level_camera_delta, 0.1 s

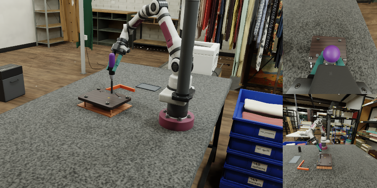R -147 387 1387, -33 82 -47, -82 0 58, 32. Camera 587, 2 36 93, 100 -4 0

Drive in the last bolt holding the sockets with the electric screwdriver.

R500503500500500500468
